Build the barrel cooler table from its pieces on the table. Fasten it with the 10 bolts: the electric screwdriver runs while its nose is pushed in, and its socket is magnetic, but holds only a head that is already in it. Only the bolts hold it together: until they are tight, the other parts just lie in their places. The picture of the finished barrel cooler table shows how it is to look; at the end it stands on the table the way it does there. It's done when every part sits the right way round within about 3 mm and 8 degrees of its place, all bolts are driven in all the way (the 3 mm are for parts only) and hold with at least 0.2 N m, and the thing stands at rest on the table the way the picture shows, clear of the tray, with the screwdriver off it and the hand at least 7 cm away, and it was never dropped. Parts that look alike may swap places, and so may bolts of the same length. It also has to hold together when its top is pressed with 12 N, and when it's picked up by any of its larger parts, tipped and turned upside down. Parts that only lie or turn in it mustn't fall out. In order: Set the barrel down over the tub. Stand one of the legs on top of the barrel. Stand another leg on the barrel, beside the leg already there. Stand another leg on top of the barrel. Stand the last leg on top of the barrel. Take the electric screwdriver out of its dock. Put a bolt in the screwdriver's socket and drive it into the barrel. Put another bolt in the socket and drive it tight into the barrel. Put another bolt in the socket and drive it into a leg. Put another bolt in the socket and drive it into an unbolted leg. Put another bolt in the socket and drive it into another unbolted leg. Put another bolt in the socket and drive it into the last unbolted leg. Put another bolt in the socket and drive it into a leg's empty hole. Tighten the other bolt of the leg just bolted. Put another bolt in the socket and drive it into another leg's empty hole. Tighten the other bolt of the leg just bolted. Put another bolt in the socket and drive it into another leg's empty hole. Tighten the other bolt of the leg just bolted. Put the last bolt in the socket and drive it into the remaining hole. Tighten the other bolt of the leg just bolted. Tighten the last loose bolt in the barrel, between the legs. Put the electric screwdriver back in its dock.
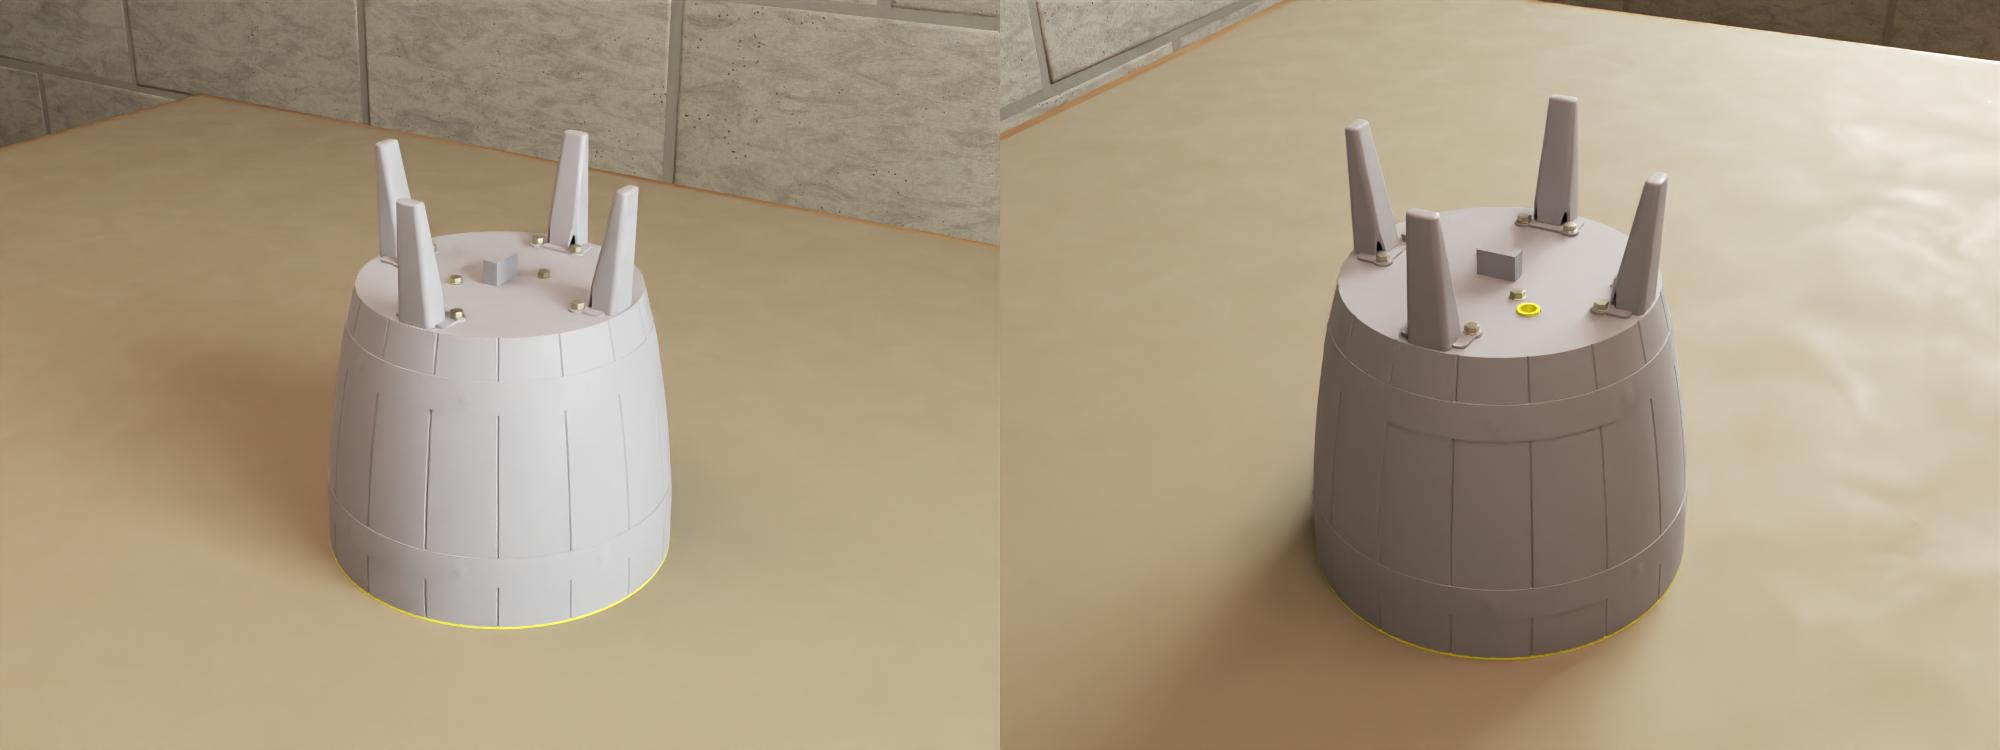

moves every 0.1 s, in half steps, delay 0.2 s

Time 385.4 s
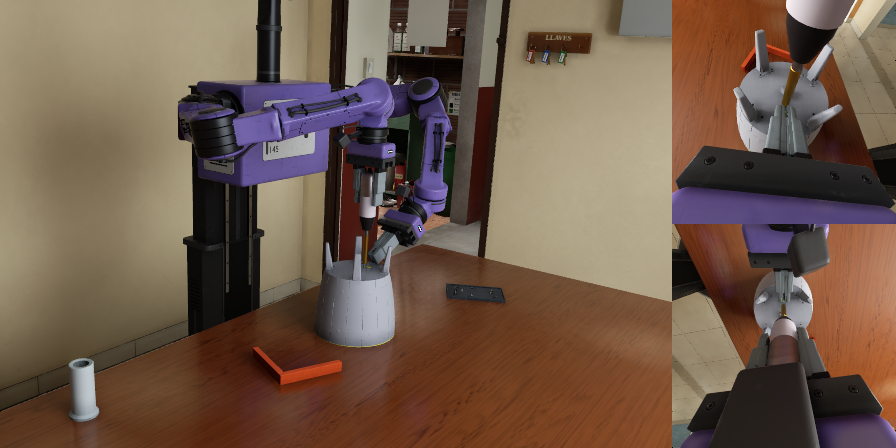C515 R521584606498600501582502443036e445544575 L527615611440558446433500574002e562533708

R523402525 L571450573504502501500e518460570
R549420547 L588466585511506501500
R574448570 L597484588519512503507
R590470584 L600506592528518505500
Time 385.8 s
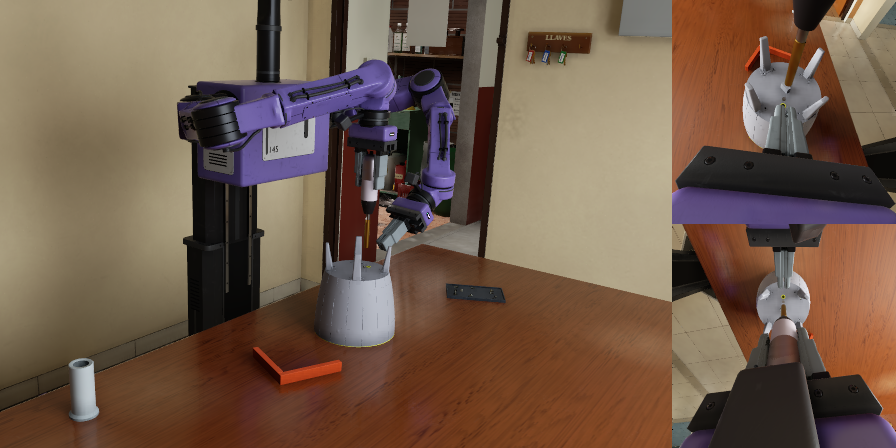C515 R522574607498600501582502443036e447538576 L533608617440558446433500574002e564527715

R596478591 L604522591534522505500
R594480589 L607530592537524501500
R586482585 L608534590536524495500
R573484574 L611538587534524487500
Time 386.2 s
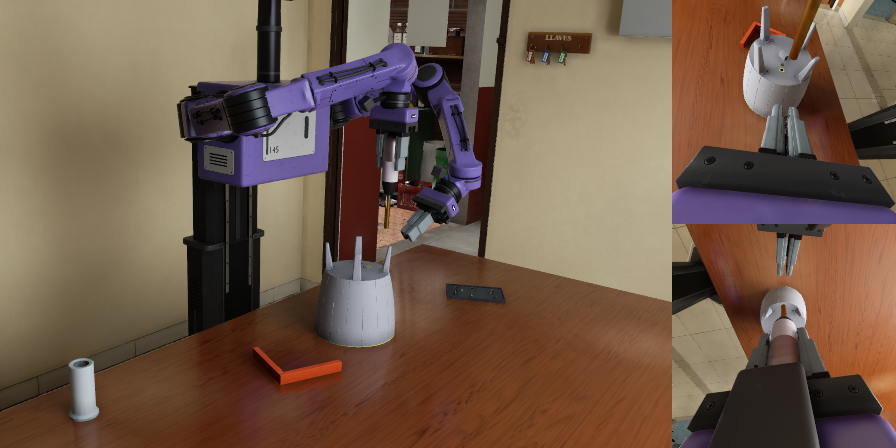C515 R534567619498600501582502443036e462533584 L549607631435563458439490578007e565525720

R559488559 L613542584532524479500
R541494539 L614542580532522471500
R526498522 L611544577530522465500
R513500509 L607542571527520460500
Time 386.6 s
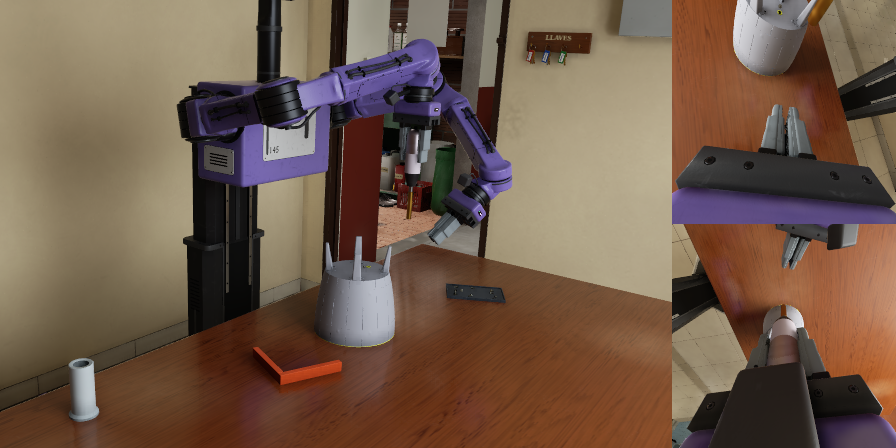C515 R547564631498600500582502443036e475530596 L567613644434572478448478583007e565529717

R505502505 L600540565521518455500e494504485
R501502502 L594538558519518454500
R501502502 L586536552517516452500
R498502501 L579536548514516451500
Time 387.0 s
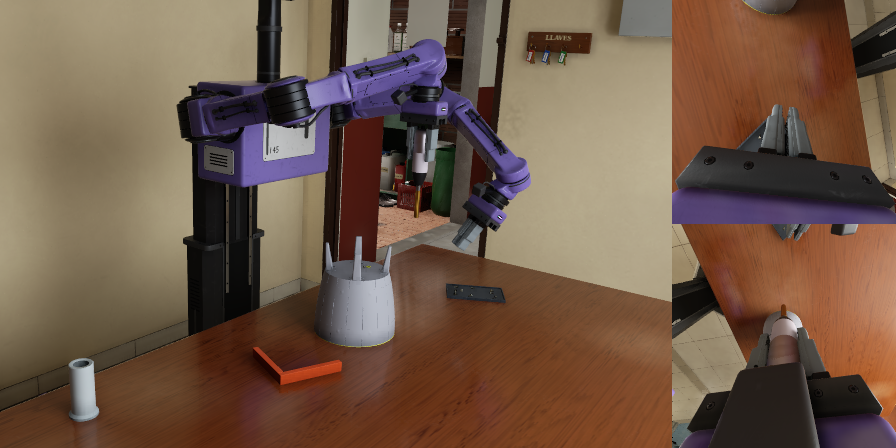C515 R551564634498600501582502443036e478530599 L584619655448585496453475585007e564531713

L572534545514514449500
L564534541512514449500
L559534536512514449500
R500498500 L554534531509514448500e484470479
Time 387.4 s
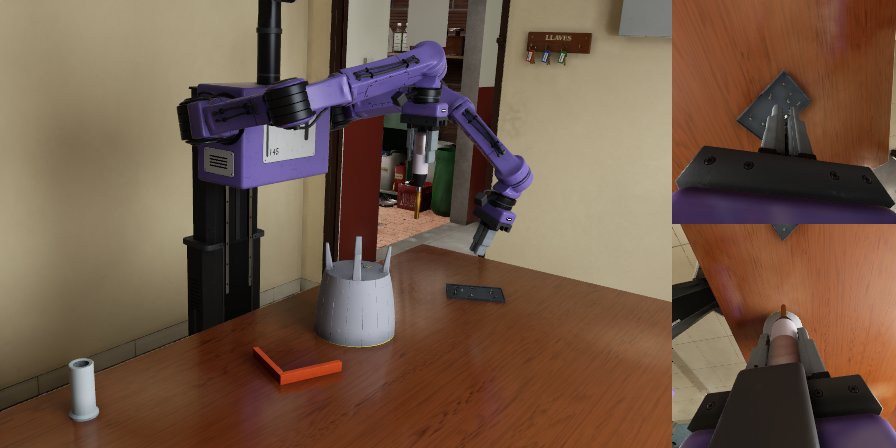C515 R551565634498600500582502443036e478531599 L597625663472596507454480587007e562529712

Re501506496 L550536526507516449500
L547536523505516449500
L543540522505516449500
L538540519504514451500
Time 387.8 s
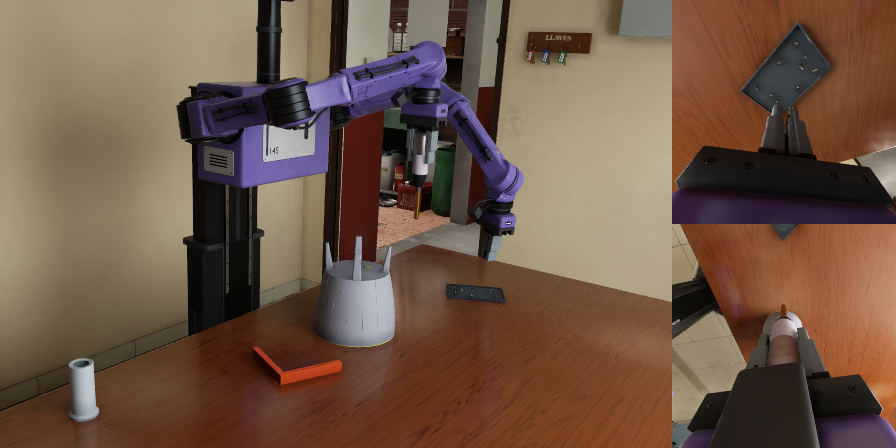C515 R551565634498600500582502443036e478530599 L605630668499599513456488589007e559524709

L531542517503514456500
L521554511502512467500
L514566507503508479500
L507564502
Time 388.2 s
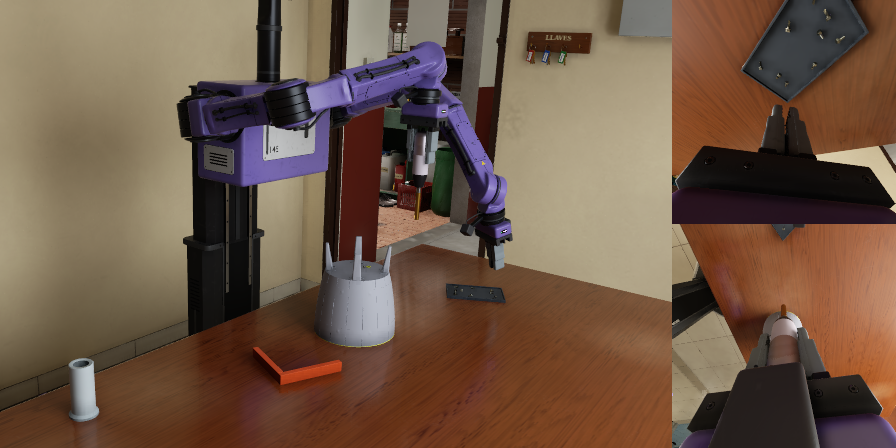C515 R551565634498600501582502443036e478531599 L612637672529595515462497592007e553524699

L502552499500502494500
L500532500
L496518501
L498508501
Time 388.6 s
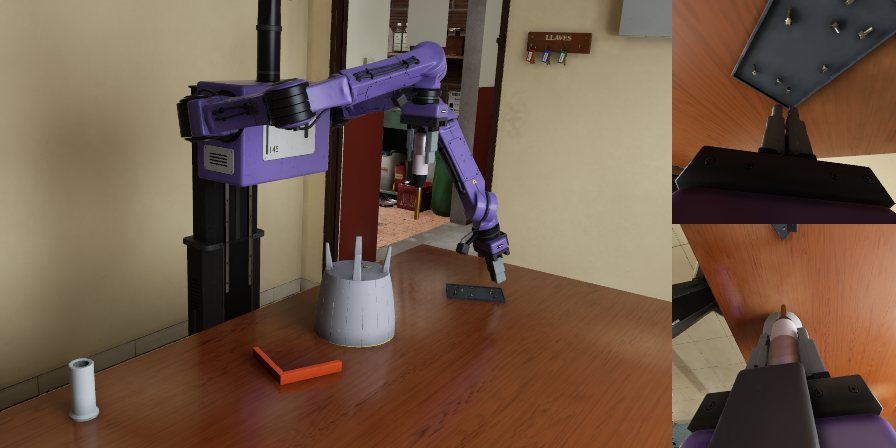C515 R551565634498600500582502443036e478531599 L613646673535592515464499593007e552530695

L498506501
L498506501
L498506501
hold
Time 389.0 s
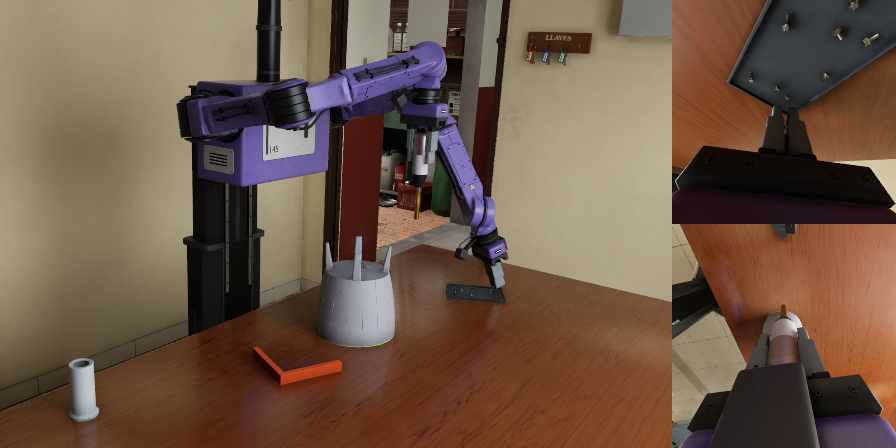C515 R551565634498600500582502443036e478531599 L613648673536592514464500593007e552532694

hold
hold
hold
hold
hold
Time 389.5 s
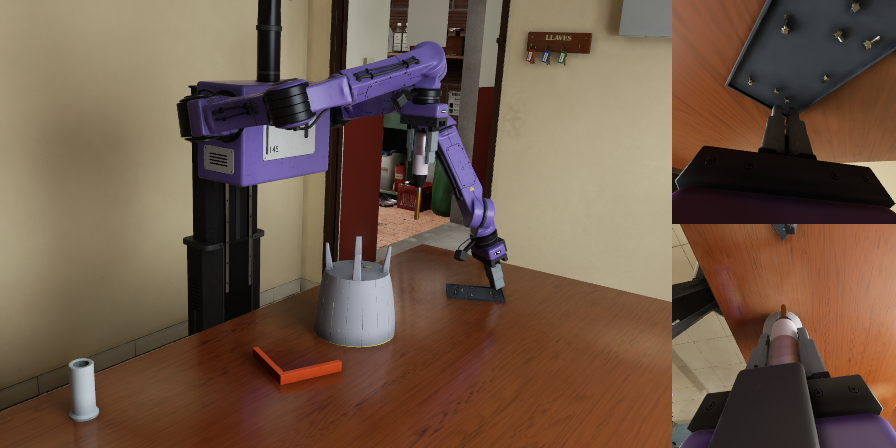C515 R551565634498600501582502443036e478531599 L613649673536592514464500593007e552533694

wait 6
L500500500500498500500
L498502501501494502500
L499504502
L499504502
L499504502
L498504501
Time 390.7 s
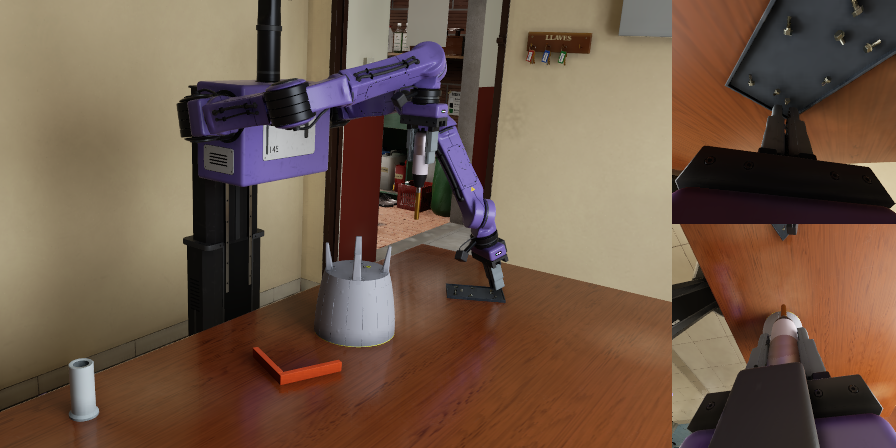C515 R551565634498600501582502443036e478531599 L613650673535592515462499592007e552533694

L498506501
L500506500
hold
L500504500
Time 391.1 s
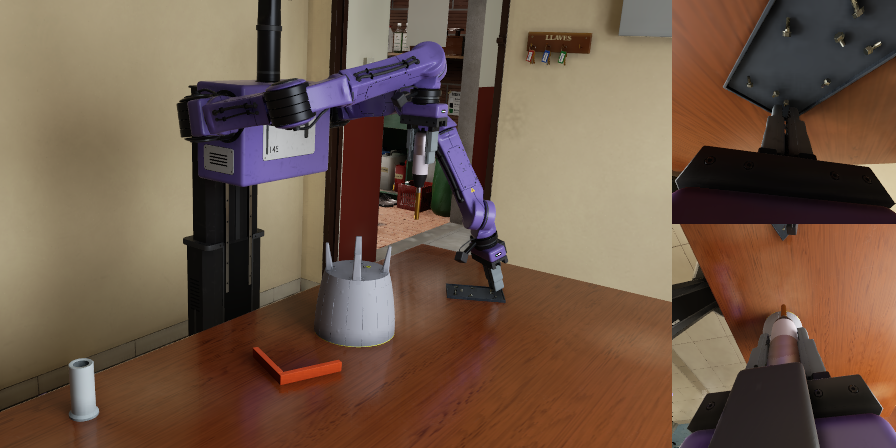C515 R551565634498600501582502443036e478531599 L613651673535592515461499592007e552534694

hold
L500504500
hold
hold
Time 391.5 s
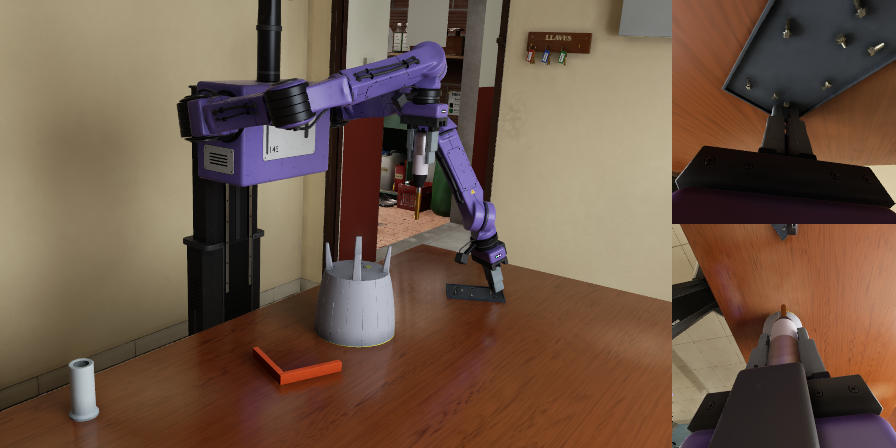C515 R551565634498600500582502443036e478531599 L613651673535592516461499592007e552535694

L501502502
L501504502
hold
L500500500
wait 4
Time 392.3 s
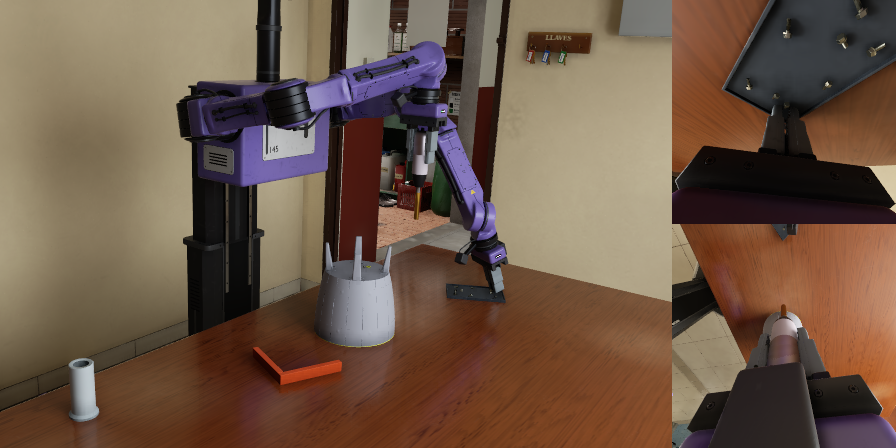C515 R551565634498600501582502443036e478531599 L613651673535592515462499592007e552535694

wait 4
L500500500500500500497
hold
L499500502
hold
hold
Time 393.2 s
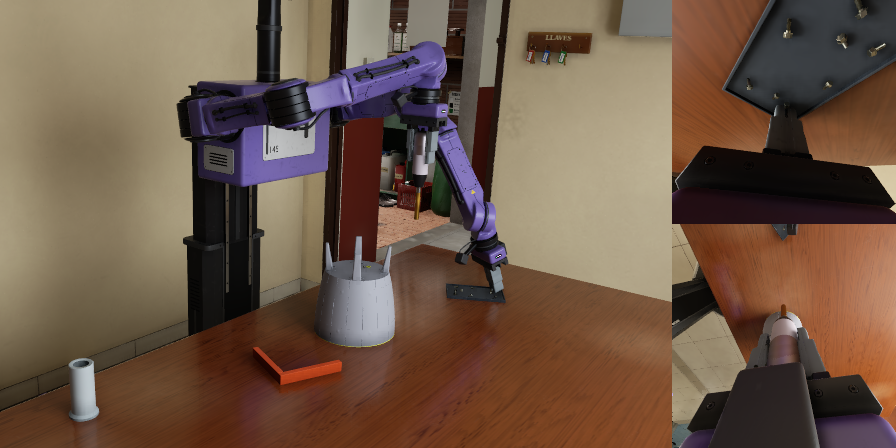C515 R551565634498600500582502443036e478531599 L613651673535592516462499592002e552535694

L500500500499500498496
hold
hold
L500500500500500500509
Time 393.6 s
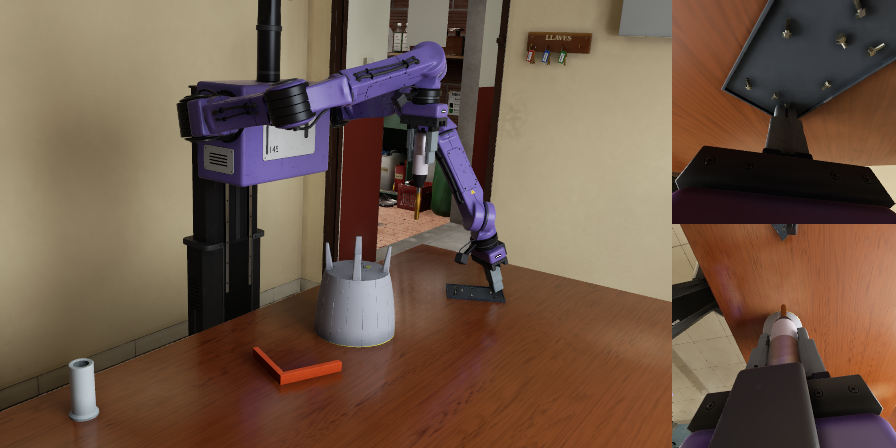C515 R551565634498600501582502443036e478531599 L613651673535592515461499592002e552535694

hold
hold
hold
L498500501500500500509
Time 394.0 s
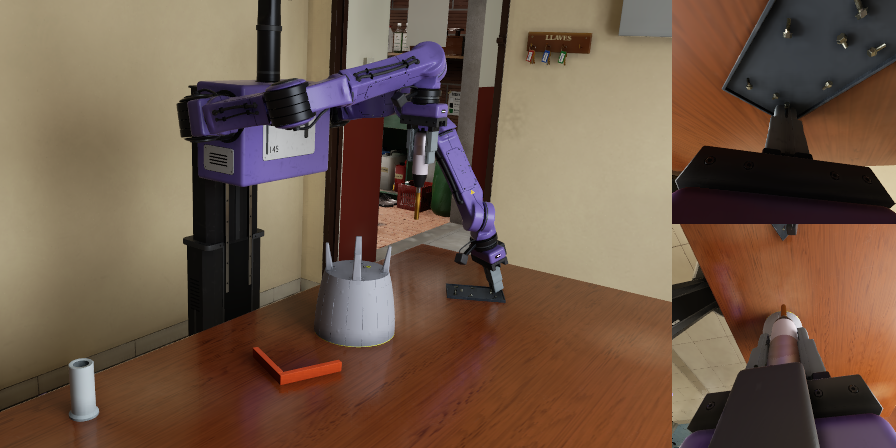C515 R551565634498600501582502443036e478531599 L613651673535592515461499592002e552535693

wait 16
L498490501
L498468501499500502500
L490450494496498507500
L474444486488496518500
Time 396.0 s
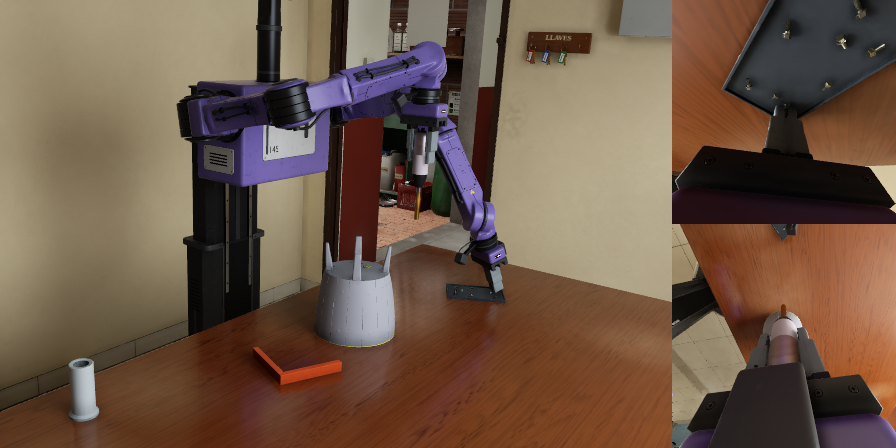C515 R551565634498600501582502443036e478531599 L613651673535592515461499592002e552533694

L457450476482494527500
L442458468477492537500
L434464461474492542500
L433464457472492544500
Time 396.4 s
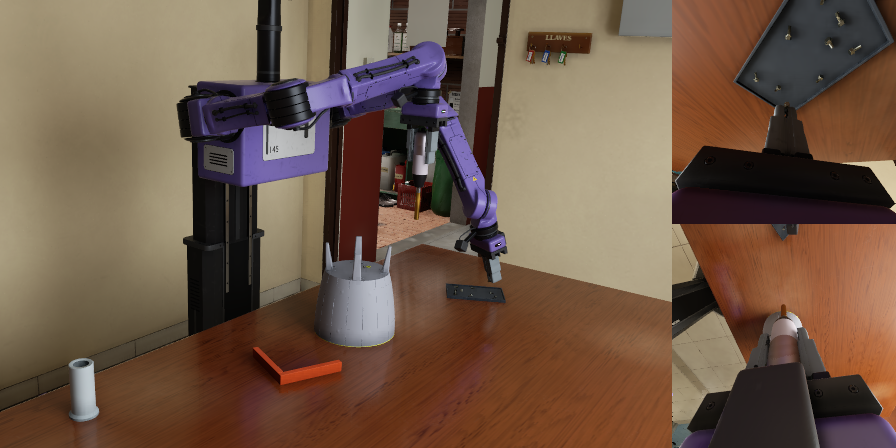C515 R551565634498600501582502443036e478531599 L610644671529595511460501592002e553527698

L433464456470492545500
L435462457470492545500
L435462457470490543500
L436460459472490542500e531514571
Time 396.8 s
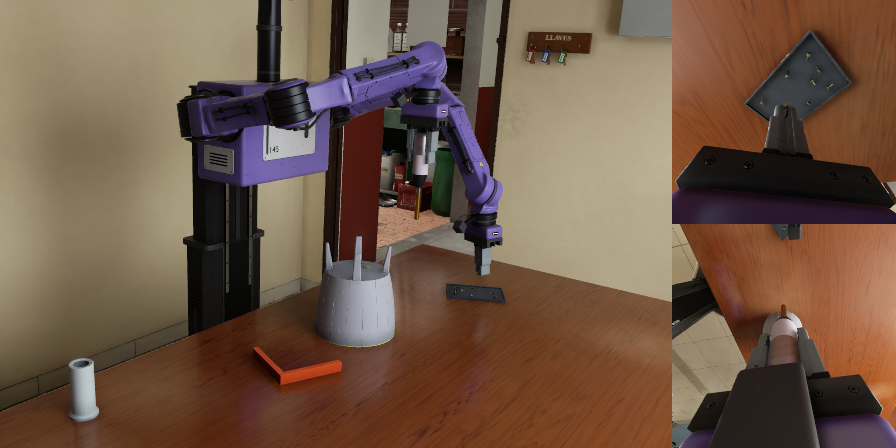C515 R551565634498600501582502443036e478531599 L599637665503600496455505589002e561522712

L434462459472490544500
L434460459472492544500
L433460457470492545500
L433460457470490545500
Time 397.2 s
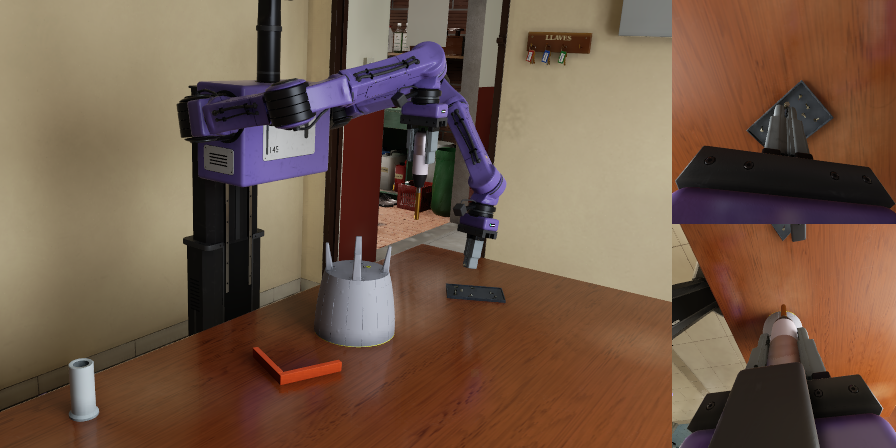C515 R551565634498600501582502443036e478531599 L589632658481596481449506586002e565524723

L433462457472490544500
L436460459472490542500
L436456459472492542500
L436454459470492543500
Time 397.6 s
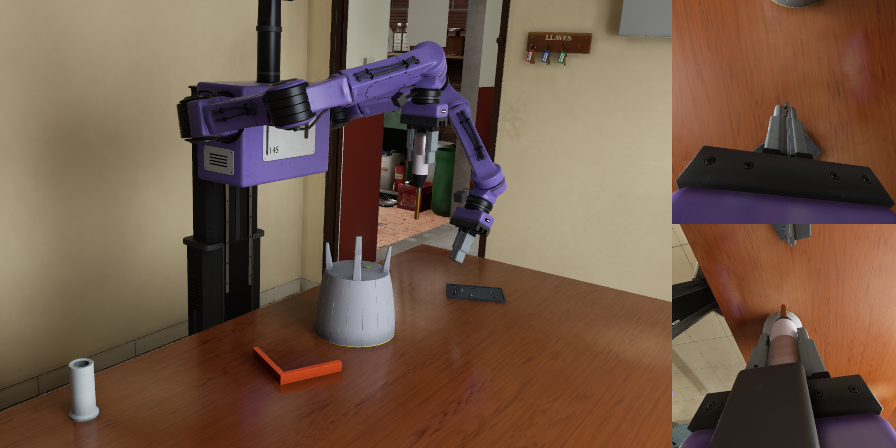C515 R551565634498600501582502443036e478531599 L580626653462587467444507582002e567528728

L436452459470492545500
L436454461472490544500
L439454462472490542500
L441456464473490540500
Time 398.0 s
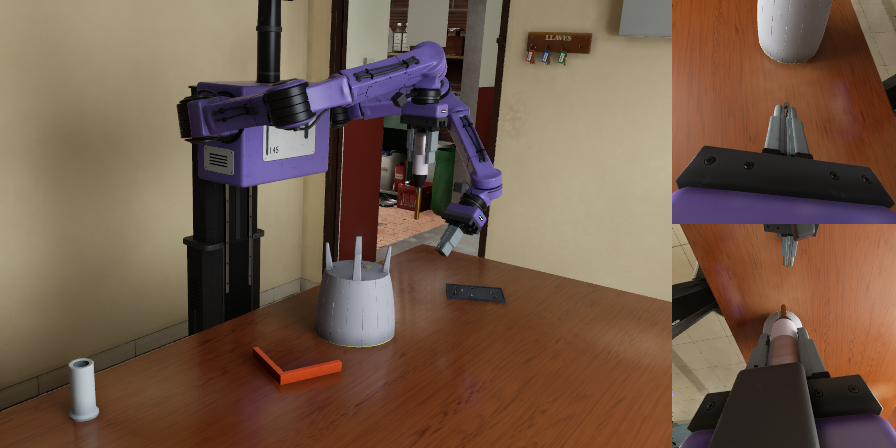C515 R551565634498600501582502443036e478531599 L569620646446570453439505579002e569533733

L442456461478492535500
L444458459484496525500
L449460462489498515500
L461468469
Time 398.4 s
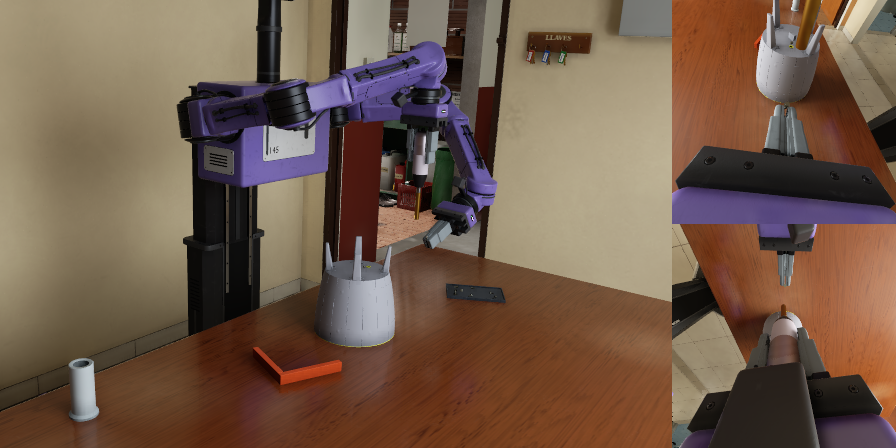C515 R551565634498600501582502443036e478531599 L560613640435549442434502575002e571539737

L474478480
L485484489
L495490495
L498492499
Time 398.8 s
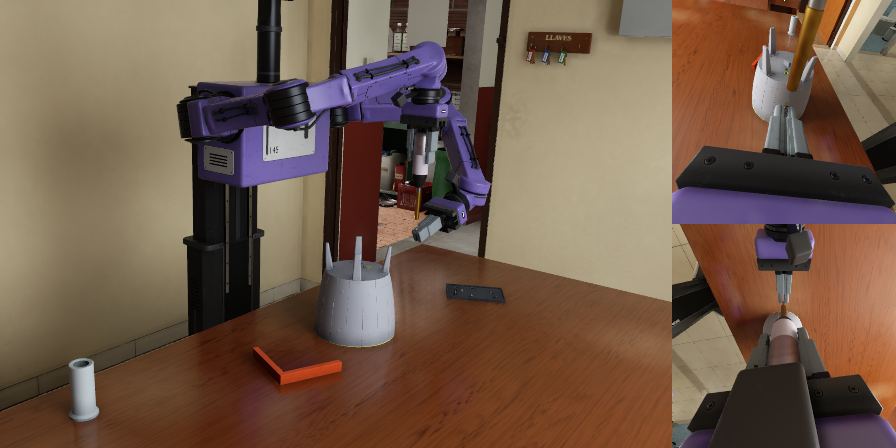C515 R551565634498600501582502443036e478531599 L553608635433542439433501574002e571539736

L500494500
hold
hold
hold
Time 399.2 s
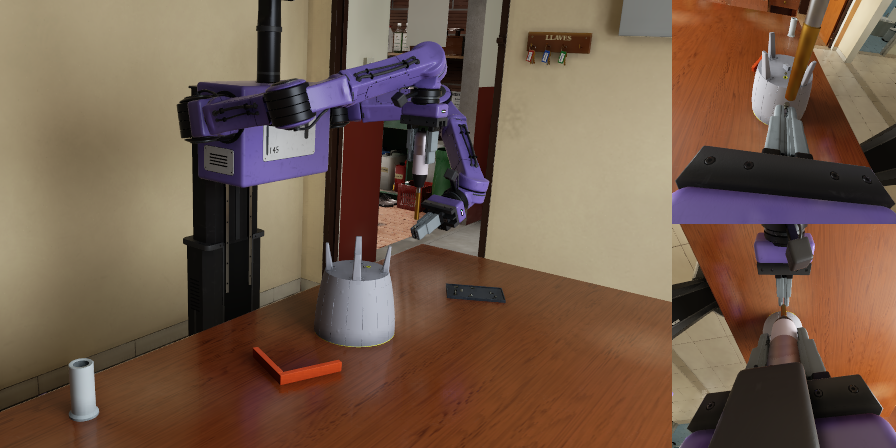C515 R551565634498600500582502443036e478531599 L552607634433542439433501574002e570539736

hold
hold
L498498501
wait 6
R498500501
R492508500
R487516499 L501500502
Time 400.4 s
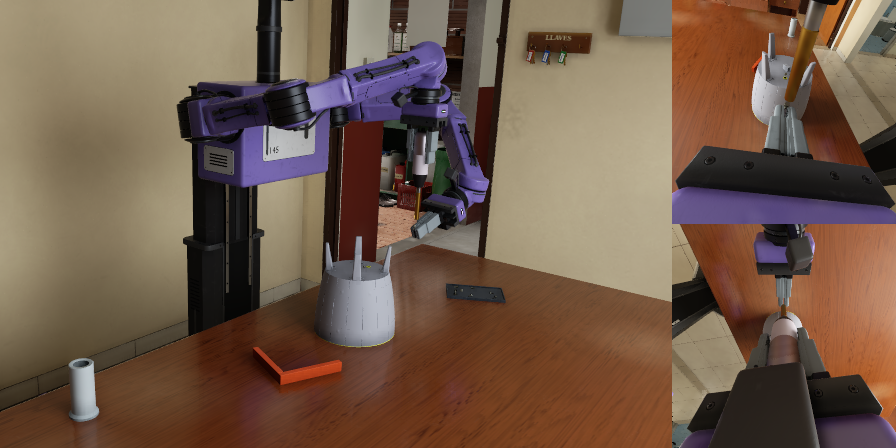C515 R551565634498600500582502443036e478531599 L552606634433542439433501574002e570538736

R489516499
R493512498 L501498502
R498508499
R498508501
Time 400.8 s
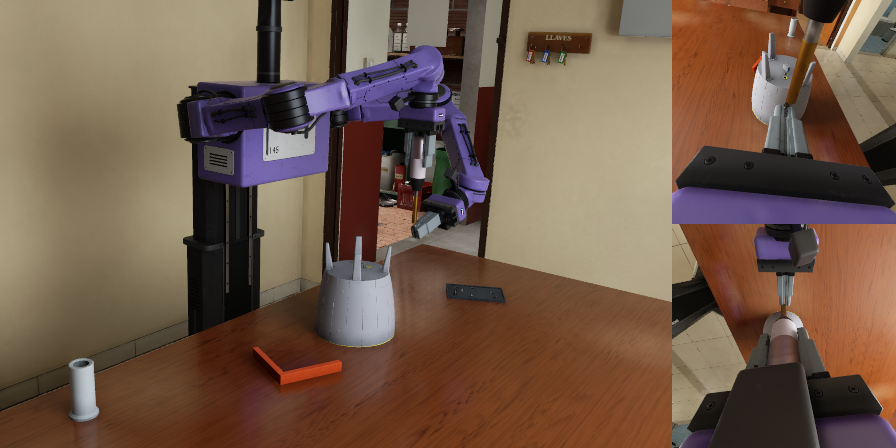C515 R549568634499600500582501443036e477533597 L553606634433542439433501574002e571538736

R498506501
R498508501 L498498499500500500500
R498508501
R498508501
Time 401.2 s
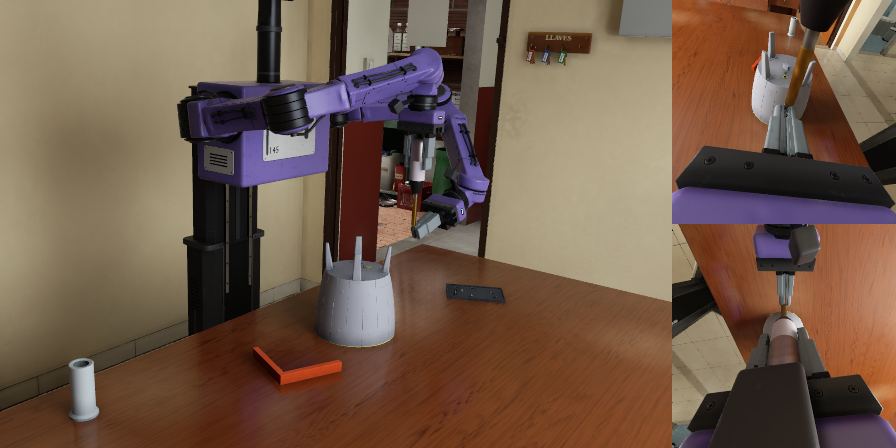C515 R549569634498600500582502443036e477534597 L553607635433542439433501574003e570538736

hold
R500506500 L500496500497500505500
L498496499487500514500
R500506500 L496496499476500525500
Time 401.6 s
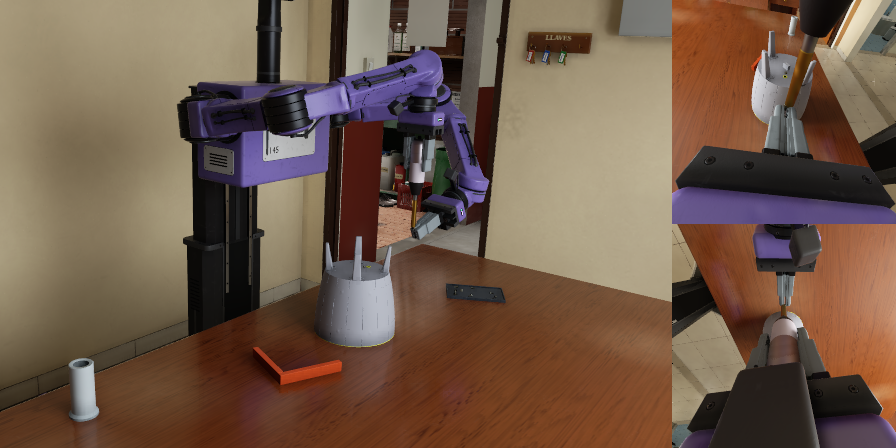C515 R549570634498600500582501443036e477534597 L552607634433543439433500574002e570538736

L495498497467500533500
L497496497464500538500
L497496497463500541500
R498502501 L497496497466498538500
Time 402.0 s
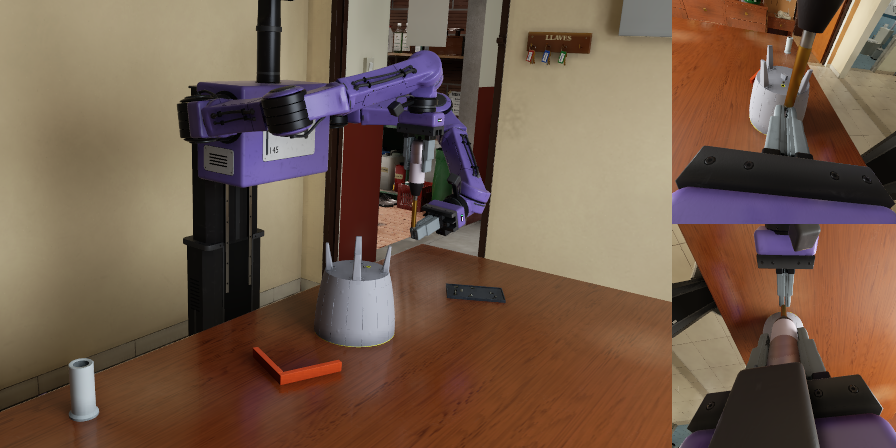C515 R549570634499600501582502443036e477535597 L552607634428527436433500575002e571545737

R498498501 L498498499476498525500
R498494501 L498498501487498514500
R498490501
R498488501
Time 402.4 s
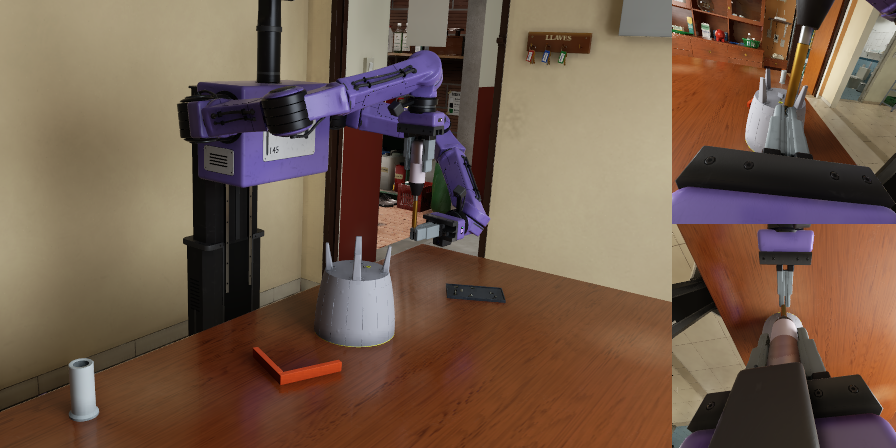C515 R549570634499600501582501443036e477535596 L552607633426503433433501574002e570557736

R501486502
R505486503
R507490504
R509492504
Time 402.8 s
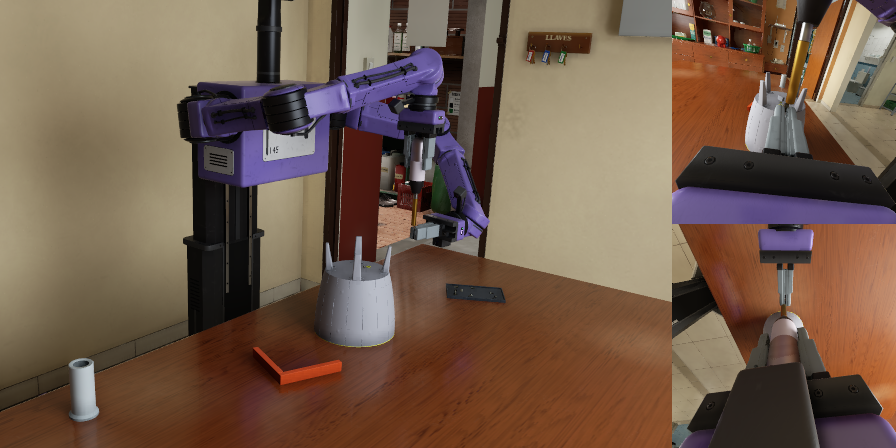C515 R549569634498600501582502443036e477534597 L552607633426501433433501574002e570559736

L500500500
hold
hold
hold
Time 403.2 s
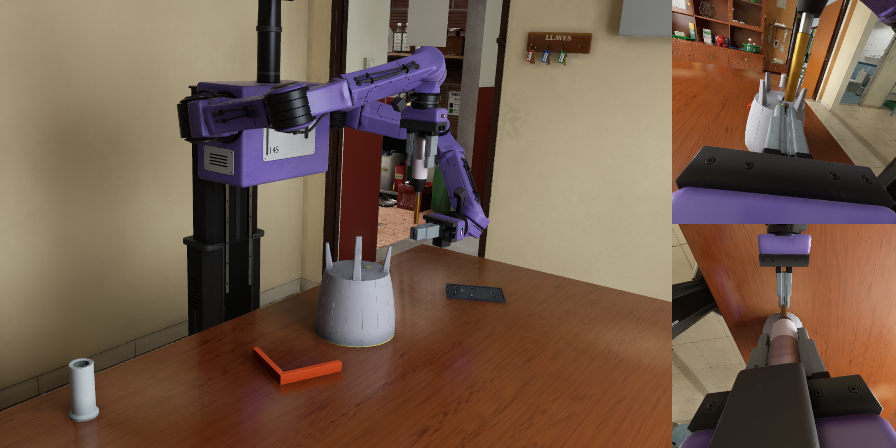C515 R551568634498600500582502443036e478533598 L552607634426501433433500574002e570559736

L498500501
hold
hold
hold
